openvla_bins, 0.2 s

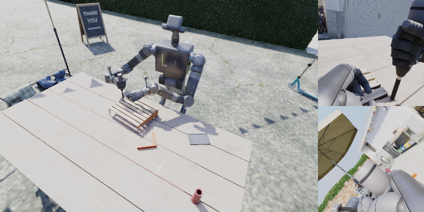R -235 -193 1289, 100 0 -6, -5 53 -85, 0, tips 36 63 103, 20 36 70, 6 34 70, -9 30 67, -21 29 65. L -236 -76 1339, -61 22 76, 71 -29 65, 4, tips 17 -33 106, 18 -61 108, 6 -43 74, -10 -40 66, -21 -39 60. Base. Camera 948, 5 -76 -65

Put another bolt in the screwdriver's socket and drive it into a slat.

128 128 129 128 128 128 0 128 128 128 128 128 128 128 128 128 128 128 128 128 128 128 128 128 128 128 128 128 11 128 128 128 128 128 128 128 128 128 128 128 128 128 128 128 128 128 128
